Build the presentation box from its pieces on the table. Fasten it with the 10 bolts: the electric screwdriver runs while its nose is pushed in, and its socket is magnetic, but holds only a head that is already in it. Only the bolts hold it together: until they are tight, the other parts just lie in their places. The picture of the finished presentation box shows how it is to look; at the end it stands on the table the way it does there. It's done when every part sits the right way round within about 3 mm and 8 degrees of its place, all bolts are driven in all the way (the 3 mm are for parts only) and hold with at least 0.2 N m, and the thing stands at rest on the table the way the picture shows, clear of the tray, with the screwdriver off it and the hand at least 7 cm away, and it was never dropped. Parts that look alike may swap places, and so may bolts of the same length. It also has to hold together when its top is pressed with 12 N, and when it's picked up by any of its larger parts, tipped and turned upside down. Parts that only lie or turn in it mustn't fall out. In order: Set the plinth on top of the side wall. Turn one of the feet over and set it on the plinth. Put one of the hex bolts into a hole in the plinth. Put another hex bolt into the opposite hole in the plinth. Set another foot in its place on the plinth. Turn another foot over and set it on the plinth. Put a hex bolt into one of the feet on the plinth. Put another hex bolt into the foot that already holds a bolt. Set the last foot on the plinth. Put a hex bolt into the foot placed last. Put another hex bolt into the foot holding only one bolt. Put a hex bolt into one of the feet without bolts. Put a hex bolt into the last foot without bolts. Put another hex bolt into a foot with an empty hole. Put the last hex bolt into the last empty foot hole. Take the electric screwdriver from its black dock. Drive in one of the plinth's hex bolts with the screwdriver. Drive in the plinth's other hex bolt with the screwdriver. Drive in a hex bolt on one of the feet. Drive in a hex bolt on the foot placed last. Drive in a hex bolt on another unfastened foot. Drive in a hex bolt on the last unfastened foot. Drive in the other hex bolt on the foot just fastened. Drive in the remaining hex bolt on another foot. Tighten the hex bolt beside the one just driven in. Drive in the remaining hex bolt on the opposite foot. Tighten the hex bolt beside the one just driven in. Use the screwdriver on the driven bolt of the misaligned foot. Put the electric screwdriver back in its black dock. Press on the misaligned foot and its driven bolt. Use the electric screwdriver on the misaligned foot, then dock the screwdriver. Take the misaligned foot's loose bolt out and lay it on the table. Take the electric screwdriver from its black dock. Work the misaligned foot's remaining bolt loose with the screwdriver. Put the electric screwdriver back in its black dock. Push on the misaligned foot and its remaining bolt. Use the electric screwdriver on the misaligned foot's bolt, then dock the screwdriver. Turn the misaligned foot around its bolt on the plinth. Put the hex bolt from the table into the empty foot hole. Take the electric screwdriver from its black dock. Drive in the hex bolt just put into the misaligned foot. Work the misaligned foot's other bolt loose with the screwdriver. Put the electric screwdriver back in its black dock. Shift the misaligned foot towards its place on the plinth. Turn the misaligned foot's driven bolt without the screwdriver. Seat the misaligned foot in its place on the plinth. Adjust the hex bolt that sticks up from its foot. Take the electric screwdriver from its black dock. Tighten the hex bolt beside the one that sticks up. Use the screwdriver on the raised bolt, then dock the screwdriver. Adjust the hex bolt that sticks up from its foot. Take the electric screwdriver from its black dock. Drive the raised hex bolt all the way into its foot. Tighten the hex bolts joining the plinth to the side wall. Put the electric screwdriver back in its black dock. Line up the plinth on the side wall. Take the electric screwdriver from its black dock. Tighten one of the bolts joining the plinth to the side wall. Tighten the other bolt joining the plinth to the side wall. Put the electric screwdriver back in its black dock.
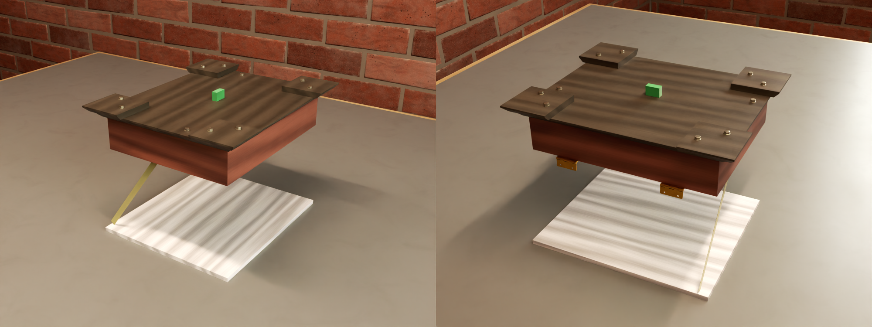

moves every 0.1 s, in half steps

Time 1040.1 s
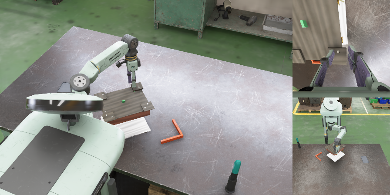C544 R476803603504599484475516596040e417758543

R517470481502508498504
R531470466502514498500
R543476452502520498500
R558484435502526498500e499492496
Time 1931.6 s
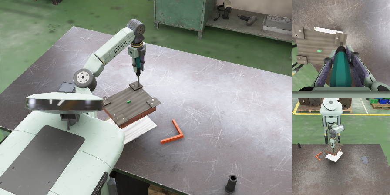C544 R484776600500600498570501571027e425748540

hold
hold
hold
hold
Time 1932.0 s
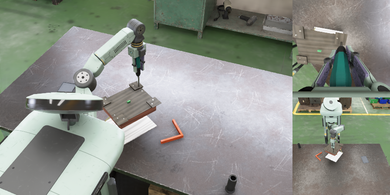C544 R484776600500600498570501571027e425748540

hold
hold
hold
hold
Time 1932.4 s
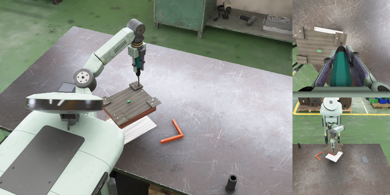C544 R484776600500600498570501571027e425748540

hold
hold
hold
hold
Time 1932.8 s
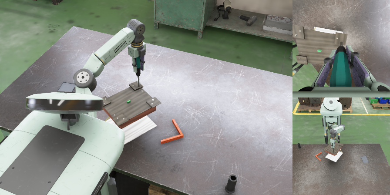C544 R484776600500600498570501571027e425748540

hold
hold
hold
hold
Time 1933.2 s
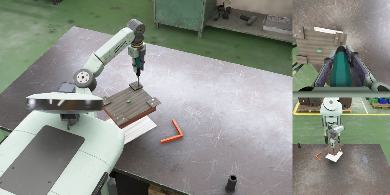C544 R484776600500600498570501571027e425748540

hold
hold
hold
hold
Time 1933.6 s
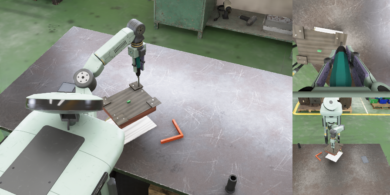C544 R484776600500600498570501571027e425748540

hold
hold
hold
hold
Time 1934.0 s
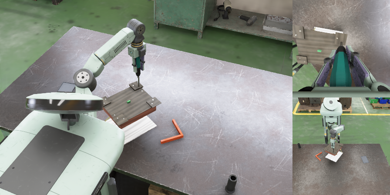C544 R484776600500600498570501571027e425748540

hold
R500502500
R500510500
R500514500
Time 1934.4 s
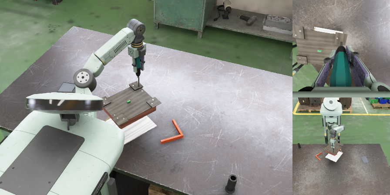C544 R484776600500600499570501571027e425748540

R500506500
R500496500
R500492500
R500496500500502500500
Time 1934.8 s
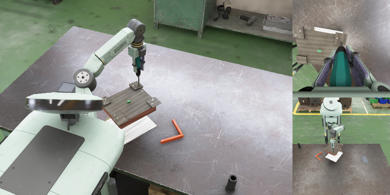C544 R484776600500600498570501572027e425748540

hold
R500498498
hold
hold
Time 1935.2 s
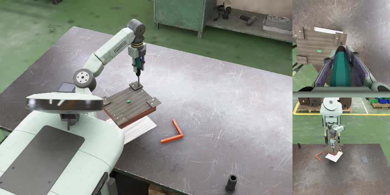C544 R484776600500600499570501571027e424748540

hold
hold
hold
hold
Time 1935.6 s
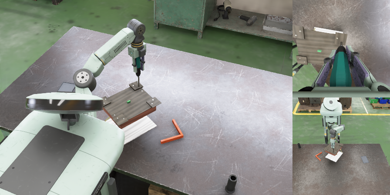C544 R484776600500600499570501571027e425748540

hold
hold
hold
hold
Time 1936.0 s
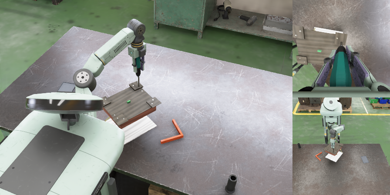C544 R484776600500600499570501571027e425748540

hold
hold
R500502500
R500510500
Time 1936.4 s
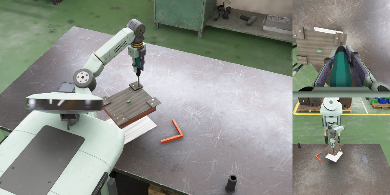C544 R484776600500600499570501571027e425748540

R500514500
R500506500
R500496500
R500492500
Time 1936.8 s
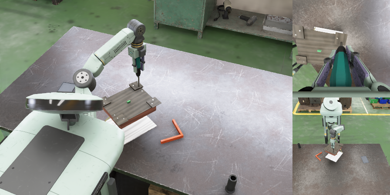C544 R484776600500600499570501572027e424748540

R500494500
R500496500
R500498500
hold
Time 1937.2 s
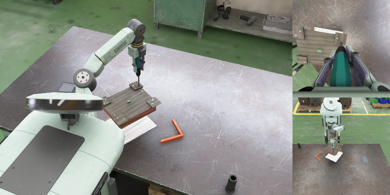C544 R484776600500600499570501571027e425748540

hold
hold
hold
hold
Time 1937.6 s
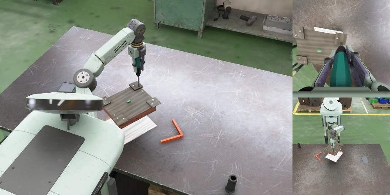C544 R484776600500600498570501571027e425748540

hold
hold
hold
hold
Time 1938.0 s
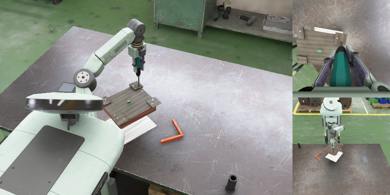C544 R484776600500600498570501571027e425748540

hold
hold
R500504500
R500514498
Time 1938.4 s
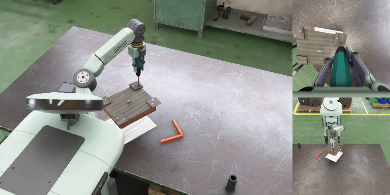C544 R484776600500600499570501571027e425748540

hold
R500502500
R500494502
R500492500
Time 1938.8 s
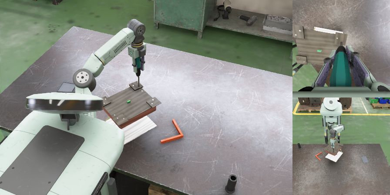C544 R484776600500600499570501571027e425748540

hold
R500498500
hold
hold
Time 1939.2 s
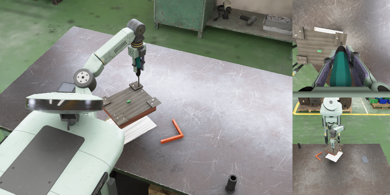C544 R484776600500600498570501571027e425748540

hold
hold
hold
hold
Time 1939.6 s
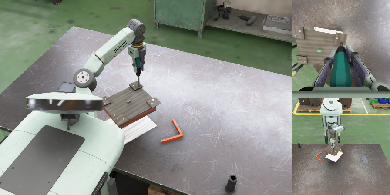C544 R484776600500600498570501571027e425748540

hold
hold
hold
hold
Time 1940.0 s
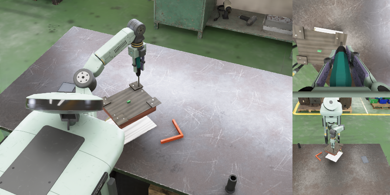C544 R484776600500600498570501571027e425748540

hold
hold
hold
hold
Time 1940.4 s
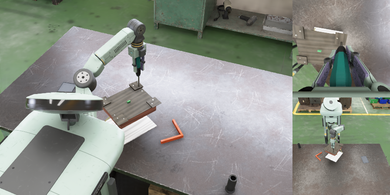C544 R484776600500600498570501571027e425748540

hold
hold
hold
hold
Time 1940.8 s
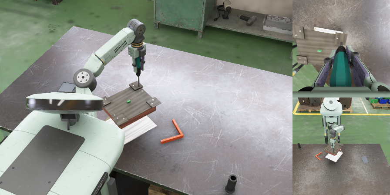C544 R484776600500600498570501571027e425748540

hold
hold
hold
hold
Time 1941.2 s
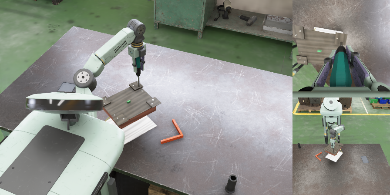C544 R484776600500600498570501571027e425748540

hold
hold
hold
hold
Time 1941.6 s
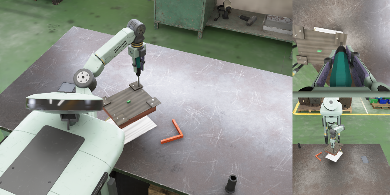C544 R484776600500600498570501571027e425748540

hold
hold
hold
hold
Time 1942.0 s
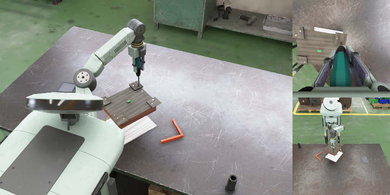C544 R484776600500600498570501571027e425748540

hold
hold
hold
hold
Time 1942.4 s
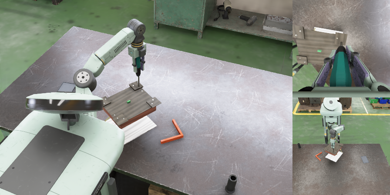C544 R484776600500600498570501571027e425748540

hold
hold
hold
hold
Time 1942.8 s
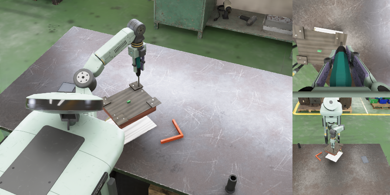C544 R484776600500600498570501571027e425748540

hold
hold
hold
hold
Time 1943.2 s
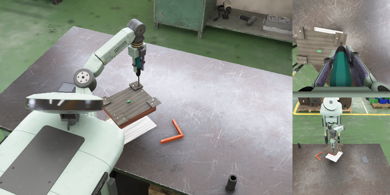C544 R484776600500600498570501571027e425748540

hold
hold
R500500500
R500506500
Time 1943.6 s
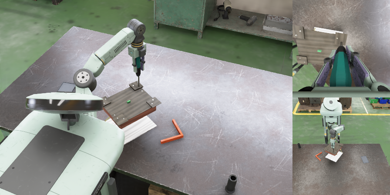C544 R484776600500600498570501571027e425748540

R500516500
R500510500
R500494500
R500490500
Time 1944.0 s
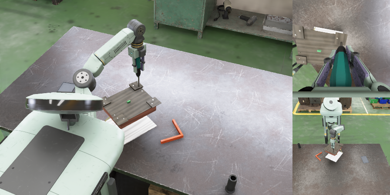C544 R484776600500600499570501572027e425748540

R500498500
hold
hold
R500506500
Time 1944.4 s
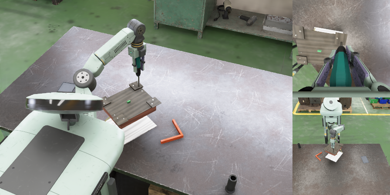C544 R484776600500600499570501571027e425748540

R500516500
R500510500
R498494500
R500490500
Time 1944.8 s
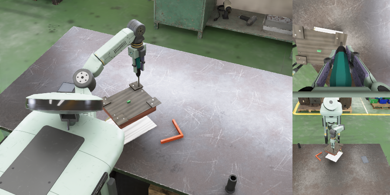C544 R484776600500600499570500572027e424748540

R500498500
R500498500
hold
R500506500
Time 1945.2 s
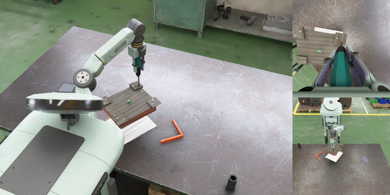C544 R484776600500600499570501571027e425748540

R500518500
R500512500
R498494502
R500490500
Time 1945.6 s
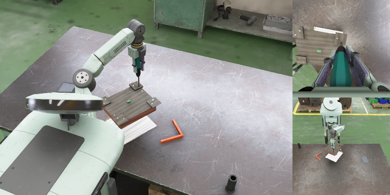C544 R484776600500600499570501572027e425748540

R500496500
hold
R500498500
R500506500
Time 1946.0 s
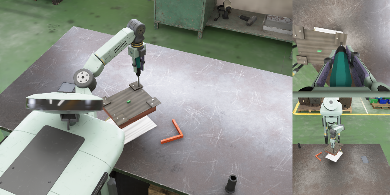C544 R484776600500600499570501571027e425748540

R500520500
R500514500
R498494500
R500490500
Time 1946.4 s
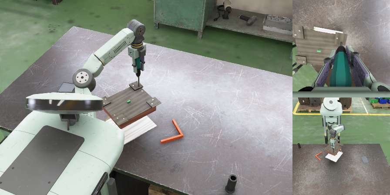C544 R484776600500600499570500572027e424748540

R500496500
R500498500
hold
hold
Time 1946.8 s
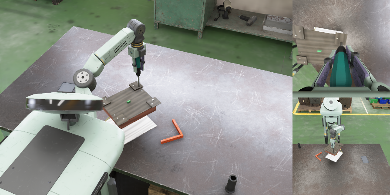C544 R484776600500600499570501571027e425748540

hold
hold
hold
hold
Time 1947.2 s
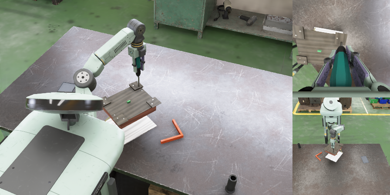C544 R484776600500600499570501571027e425748540

hold
hold
hold
hold
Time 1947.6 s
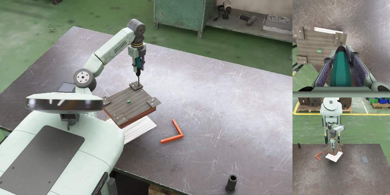C544 R484776600500600499570501571027e425748540

hold
hold
hold
hold
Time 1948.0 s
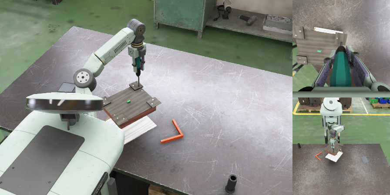C544 R484776600500600499570501571027e425748540

hold
hold
hold
hold
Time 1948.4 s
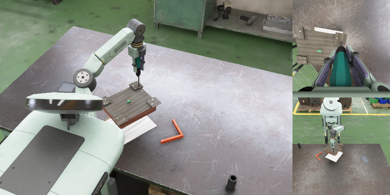C544 R484776600500600499570501571027e425748540

hold
hold
hold
hold
